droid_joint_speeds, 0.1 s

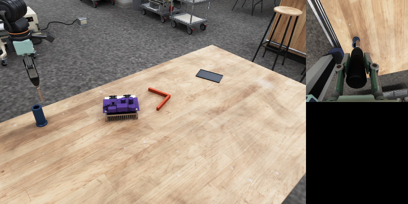R joints -45 98 64 64 1 -97 149, 463 411 267, 0 2 -100, 97 -24 -1, 33. Torso joints 685. Base. Camera 1329 274 723, -60 52 -61, 63 78 4

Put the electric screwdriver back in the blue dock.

[0.02, -0.07, -0.017, -0.016, 0.00, 0.07, -0.02, 0.84, 0.000, 0.000, 0.000, 0.00]
